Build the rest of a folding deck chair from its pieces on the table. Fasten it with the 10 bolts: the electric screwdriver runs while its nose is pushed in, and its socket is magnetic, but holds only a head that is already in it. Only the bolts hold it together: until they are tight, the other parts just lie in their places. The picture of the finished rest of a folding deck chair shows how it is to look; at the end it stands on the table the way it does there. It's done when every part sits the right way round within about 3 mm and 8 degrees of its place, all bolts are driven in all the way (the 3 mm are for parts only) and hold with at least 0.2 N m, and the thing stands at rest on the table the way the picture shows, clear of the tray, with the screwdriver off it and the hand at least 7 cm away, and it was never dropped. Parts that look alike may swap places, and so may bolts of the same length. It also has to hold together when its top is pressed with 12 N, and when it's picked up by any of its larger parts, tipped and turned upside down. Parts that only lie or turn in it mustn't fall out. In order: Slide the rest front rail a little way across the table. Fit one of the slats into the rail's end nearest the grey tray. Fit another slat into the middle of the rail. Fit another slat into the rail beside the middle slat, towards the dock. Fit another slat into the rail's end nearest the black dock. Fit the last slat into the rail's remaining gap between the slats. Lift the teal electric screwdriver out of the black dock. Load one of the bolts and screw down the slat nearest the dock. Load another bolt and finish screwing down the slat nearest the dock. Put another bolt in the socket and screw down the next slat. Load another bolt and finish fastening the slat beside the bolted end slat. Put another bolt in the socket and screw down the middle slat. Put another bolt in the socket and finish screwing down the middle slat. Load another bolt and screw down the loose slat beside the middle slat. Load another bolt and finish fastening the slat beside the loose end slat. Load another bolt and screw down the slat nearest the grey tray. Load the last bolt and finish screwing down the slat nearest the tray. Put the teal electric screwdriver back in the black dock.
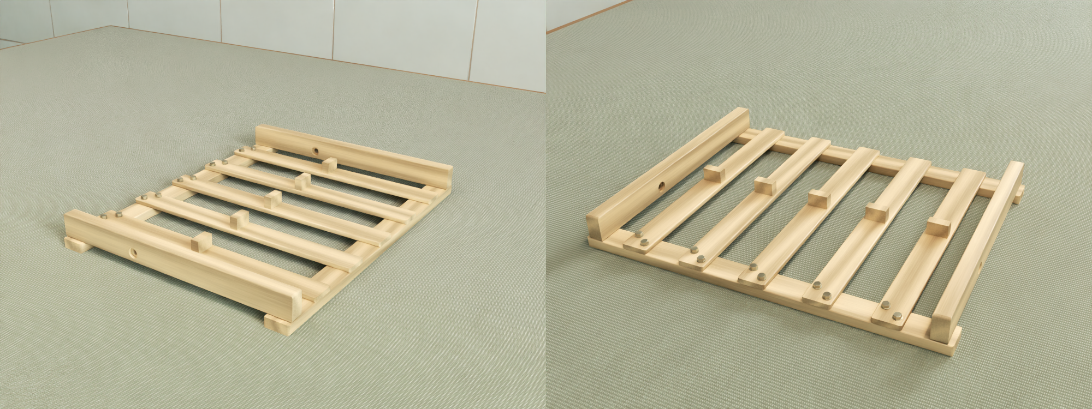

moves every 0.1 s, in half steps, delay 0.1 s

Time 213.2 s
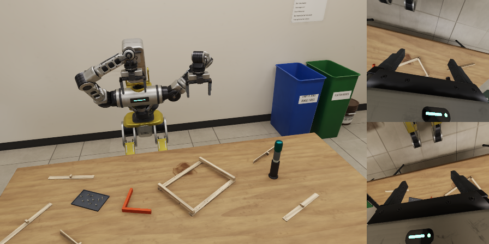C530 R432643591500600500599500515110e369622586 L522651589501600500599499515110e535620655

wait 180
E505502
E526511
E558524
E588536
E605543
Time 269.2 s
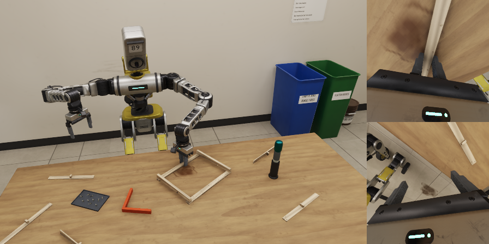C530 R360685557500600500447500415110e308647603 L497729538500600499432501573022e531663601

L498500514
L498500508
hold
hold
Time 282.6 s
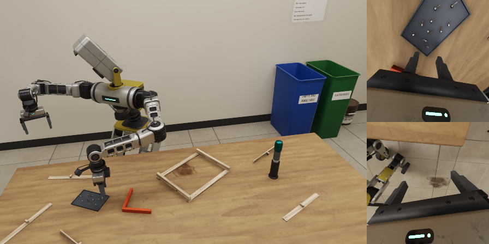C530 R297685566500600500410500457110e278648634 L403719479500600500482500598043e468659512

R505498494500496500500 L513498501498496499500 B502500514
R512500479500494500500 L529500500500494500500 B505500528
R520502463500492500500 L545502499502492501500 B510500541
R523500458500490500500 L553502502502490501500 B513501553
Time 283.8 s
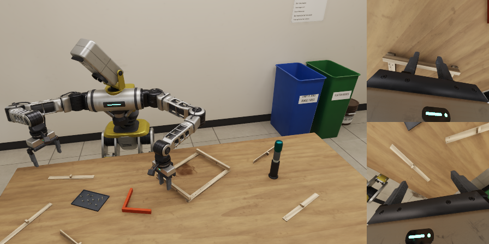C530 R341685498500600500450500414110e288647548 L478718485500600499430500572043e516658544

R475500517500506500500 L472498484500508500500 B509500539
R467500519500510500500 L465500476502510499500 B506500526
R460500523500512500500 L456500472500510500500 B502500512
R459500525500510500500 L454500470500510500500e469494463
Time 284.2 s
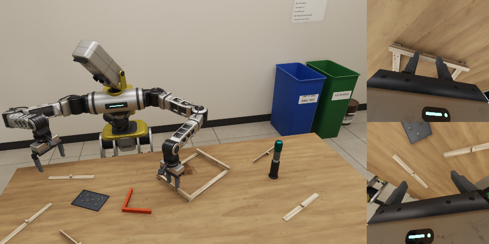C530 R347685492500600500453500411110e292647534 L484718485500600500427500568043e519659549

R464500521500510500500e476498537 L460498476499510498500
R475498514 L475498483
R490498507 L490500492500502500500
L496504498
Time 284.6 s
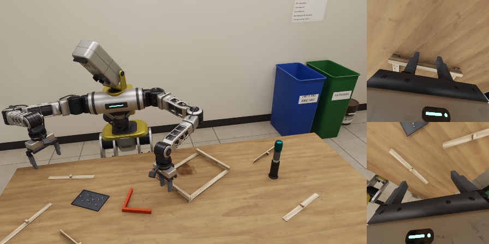C530 R340685496500600500449500414110e288647542 L477718480500600500431501572043e514657543

R500500500500502500500
R500500500
R500500500500500500500
hold
hold
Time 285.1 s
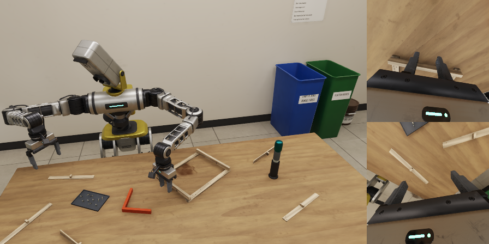C530 R340685496500600500448500415110e287648542 L477718480500600500431500572043e513657542

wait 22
R499502498500500500493
R496508486
R493518471500500500487
R487530451
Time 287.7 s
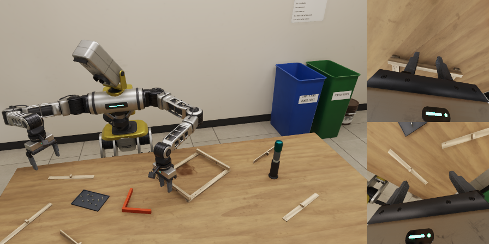C530 R340686494500600500448500415091e288648541 L477718480500600500431500572043e513657542

R483540434500498500485
R480548425
R478552419498498501485
R479552416498498501500
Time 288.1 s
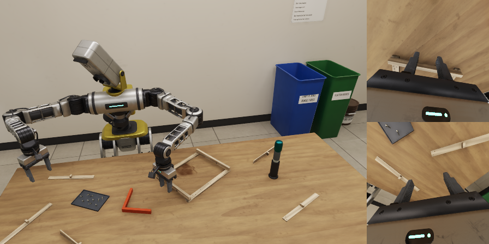C530 R336694482500600501449501414075e291650536 L477718480500600500431500572043e513657542

R479552416498496501485
R479552416
R479550416497498499487
R481548419497498499500
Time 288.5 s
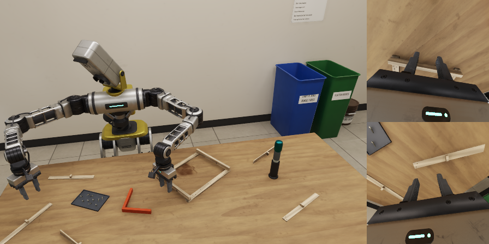C530 R331707461500600500451500413033e298653527 L477718480500600500431500572043e513657542

R482546426498498501495
R486546442
R492544462
R495538482
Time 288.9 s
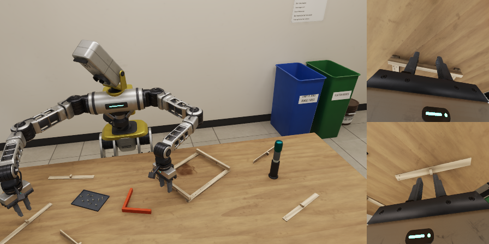C530 R328717447500600500451500413027e309657518 L477718480500600500431500572043e513657542

R498530494
R499518498
hold
hold
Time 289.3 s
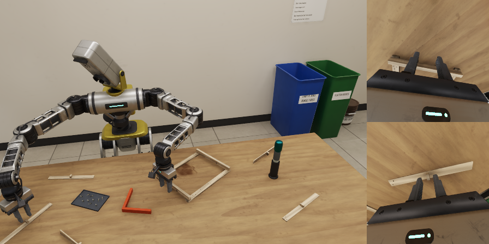C530 R327722446500600500451499413027e312660516 L477718480500600500431500572043e513657542

hold
R500500500
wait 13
R500504500
R500514500
R498522501
R498524501
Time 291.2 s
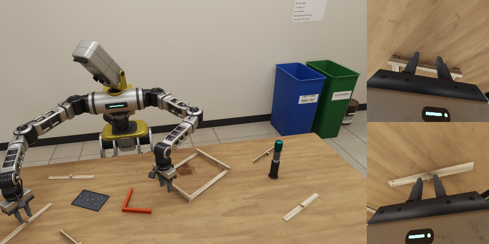C530 R327723446500600500451499413027e312660516 L477718480500600500431500572043e513657542

R500520500
R500514500
R499508498
hold
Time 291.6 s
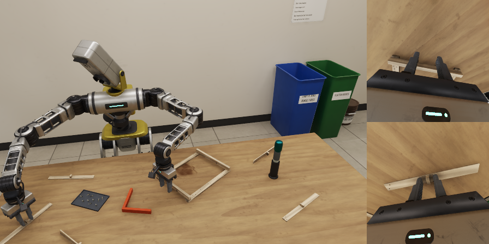C530 R327728446500600500452499413027e313662516 L477718480500600500431500572043e513657542

R500500500
R500500500500500500473
hold
hold
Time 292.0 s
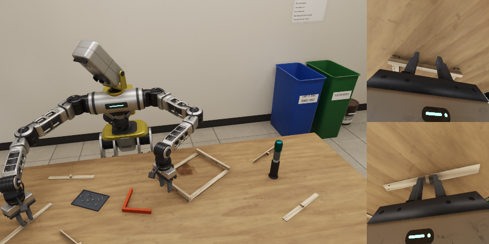C530 R327728446499600500452499413013e313662516 L477718480500600500431500572043e513657542

hold
R500498500
R500488500
R500474500
R500458500
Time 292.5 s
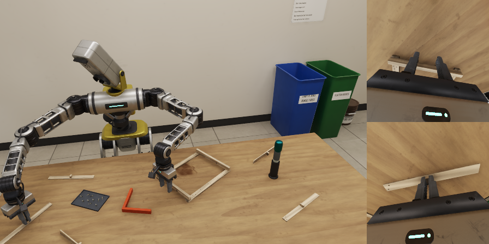C530 R327727446499600500452499413007e313662516 L477718480500600500431500572043e513657542

R498446501
R500450500e494472502
R500462500
R500478500
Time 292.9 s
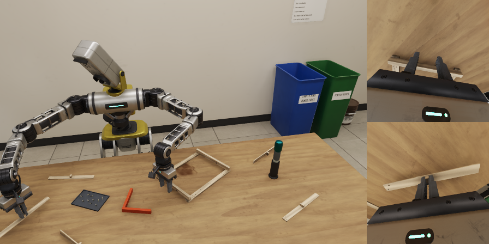C530 R327717446500600499452499413007e311657516 L476718480500600500431500572043e513658542

hold
hold
hold
hold
R503500498 L501500502 B496500505
